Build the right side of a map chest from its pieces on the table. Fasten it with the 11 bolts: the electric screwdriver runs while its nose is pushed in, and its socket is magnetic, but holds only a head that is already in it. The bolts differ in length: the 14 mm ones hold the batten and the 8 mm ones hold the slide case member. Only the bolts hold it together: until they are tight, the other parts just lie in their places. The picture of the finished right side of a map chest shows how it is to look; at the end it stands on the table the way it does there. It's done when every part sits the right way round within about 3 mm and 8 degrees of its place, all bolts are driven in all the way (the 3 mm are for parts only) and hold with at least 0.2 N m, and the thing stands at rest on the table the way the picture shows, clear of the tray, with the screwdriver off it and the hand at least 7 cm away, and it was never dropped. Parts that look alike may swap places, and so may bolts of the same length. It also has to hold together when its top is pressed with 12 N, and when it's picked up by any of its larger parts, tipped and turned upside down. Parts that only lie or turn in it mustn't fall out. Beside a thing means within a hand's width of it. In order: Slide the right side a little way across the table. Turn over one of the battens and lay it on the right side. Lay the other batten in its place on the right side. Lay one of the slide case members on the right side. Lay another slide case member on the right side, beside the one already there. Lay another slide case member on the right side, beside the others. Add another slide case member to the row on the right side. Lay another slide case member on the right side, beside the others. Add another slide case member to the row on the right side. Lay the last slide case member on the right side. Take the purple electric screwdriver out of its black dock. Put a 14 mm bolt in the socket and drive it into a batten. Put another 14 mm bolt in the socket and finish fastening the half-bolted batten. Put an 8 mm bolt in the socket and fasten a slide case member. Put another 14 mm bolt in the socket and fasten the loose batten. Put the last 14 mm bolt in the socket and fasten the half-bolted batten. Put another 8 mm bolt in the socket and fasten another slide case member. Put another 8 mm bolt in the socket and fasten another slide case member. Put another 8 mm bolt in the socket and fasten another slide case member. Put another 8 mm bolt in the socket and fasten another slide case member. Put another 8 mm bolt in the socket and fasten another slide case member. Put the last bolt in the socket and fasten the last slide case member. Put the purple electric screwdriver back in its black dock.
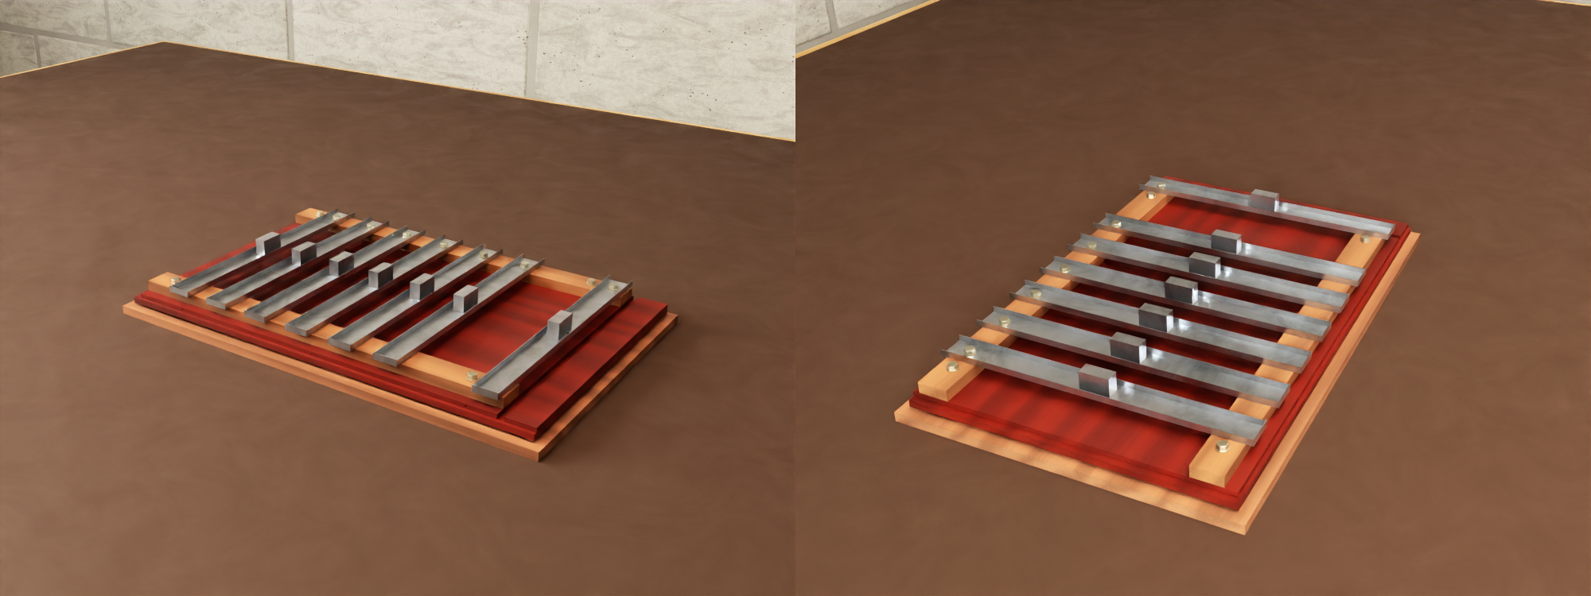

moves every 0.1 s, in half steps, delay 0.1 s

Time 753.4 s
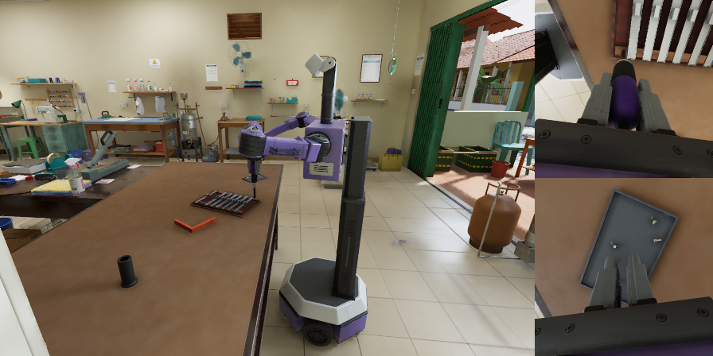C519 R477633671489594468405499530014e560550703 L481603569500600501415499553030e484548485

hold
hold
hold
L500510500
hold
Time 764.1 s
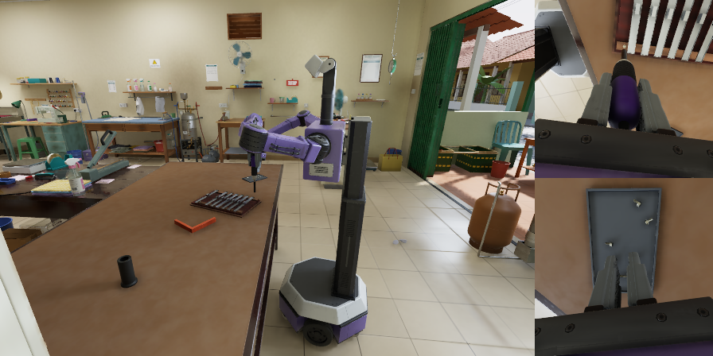C519 R479633672485597482428501569014e562547703 L482593569500600501414499550030e486542485

R518502506511598478500
R519504504507598478500
R519502502504598475500 L501498498
R520502503501598476500
R521502498497598475500
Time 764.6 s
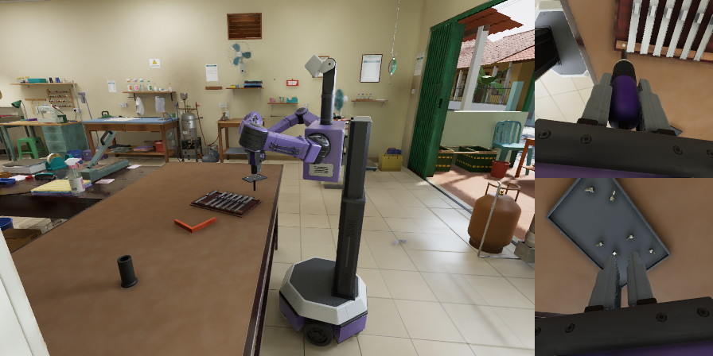C519 R483634673494600498490502600014e557543700 L482591569500600501414499551030e486542485

R520504497494596478500 L500498500
R519506494491594478500
R518508496490588480500
R515514496489574484500
R512522497491556488500
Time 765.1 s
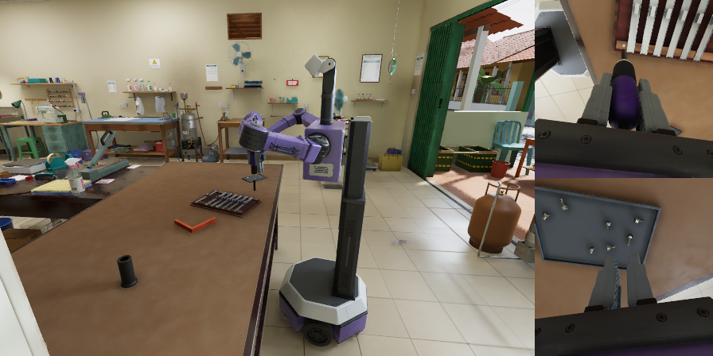C519 R487635672508599492557502582014e555544699 L482591569500600501414499551030e486542485

R507526498495534494500
R501526498
R498518499
hold
R500504500500500500500
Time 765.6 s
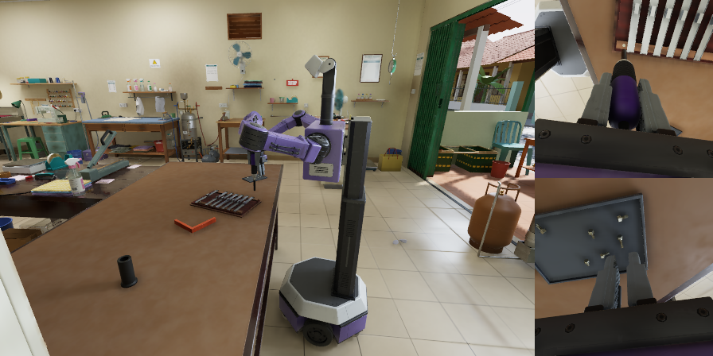C519 R489640672511598486577501564014e554548699 L482591569500600501414499551030e486542485

hold
hold
hold
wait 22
R500500503500500500495
R498502506
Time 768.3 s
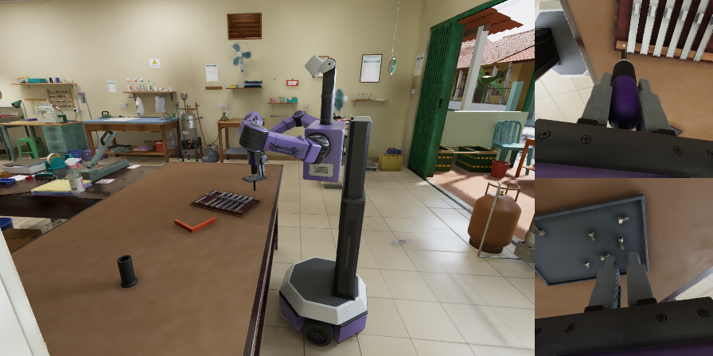C519 R488640672511598486577501564014e554548699 L482591569500600501414499551030e486542485

R496502509
R494504511
R496506509
R499510504
R500512500
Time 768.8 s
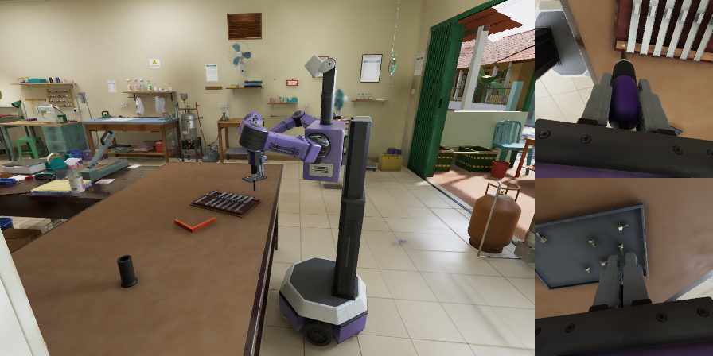C519 R488641674511598486577501564008e553548699 L482591569500600501414499551030e486542485

R501514498
R501514498
R500512500
R500508500
R500500500
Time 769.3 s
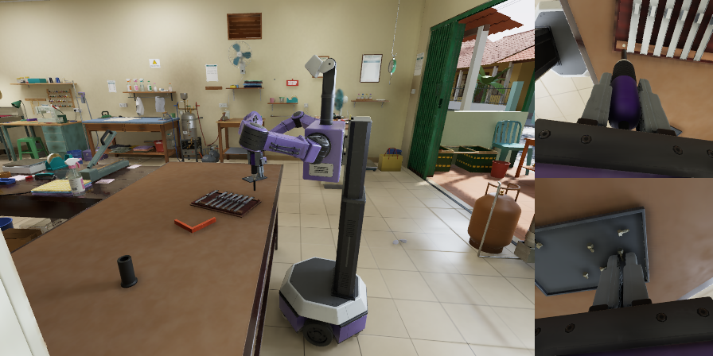C519 R488643673511598486577501564008e553549699 L482591569500600501414499551030e486542485

hold
hold
hold
hold
hold
R500500500500500500503
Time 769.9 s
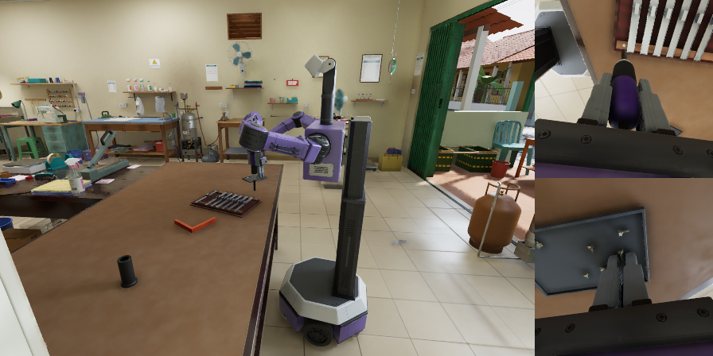C519 R488643673511598486577501564008e553549699 L482591569500600501414499551030e486542485

R500500500500500500503
R500500500500500500496
R499500502
R498500503
R498498503
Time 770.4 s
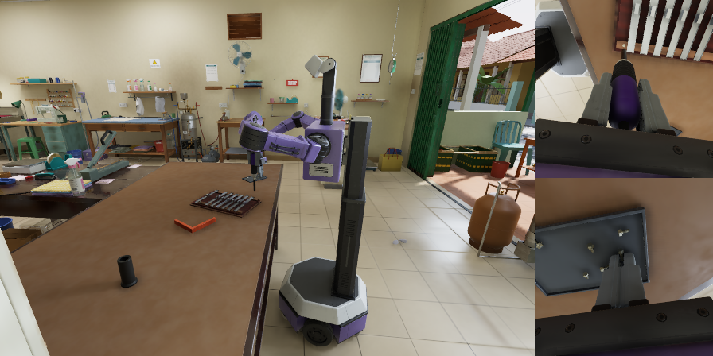C519 R488643674511598486577501564004e552549699 L482591569500600501414499551030e486542485

R498498503500500500495
hold
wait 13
L502498501
R500492500 L499496514503500500500
R500482500 L499496532504498498500
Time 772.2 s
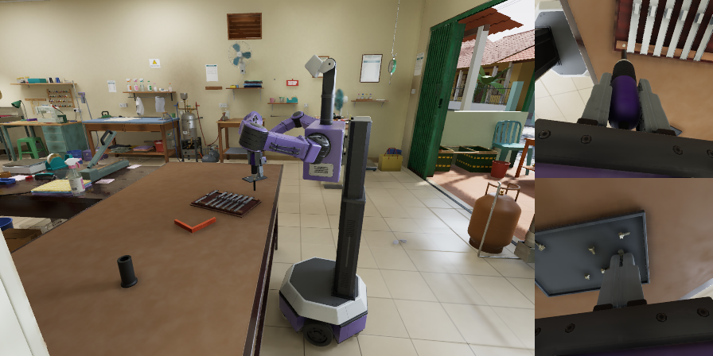C519 R487643674511598486577501564002e552549699 L482591569500600501414499551030e486542485

R499470502502492504500 L493492562508496496500
R497462500505482506500 L491488591513494492500
R493464502510464513500 L488486619519494492500e470504583
R489468502514450518500 L487484636522494491500
R486478502516434525500 L486484645523492492500e473514602
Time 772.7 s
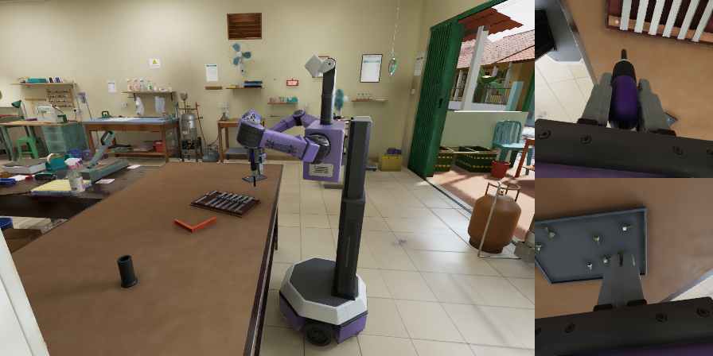C519 R487637674509599489571502571002e554546699 L480590583503600507412500548030e482540495

R484484501518424529500 L483482648523492492500
R483490500517420533500 L482480650523492492500
R480492497512418537500 L481480651524492491500e492516610
R479492494507418538500 L481484651524492491500
R480492493503418540500 L482490650524490491500e505528609
